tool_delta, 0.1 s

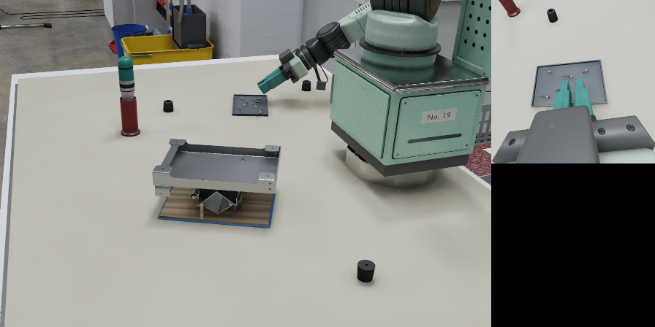R 60 540 1547, -82 57 -7, -9 0 100, 10. Camera 591, 1 45 89, 100 -2 0

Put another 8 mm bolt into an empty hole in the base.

R499500501
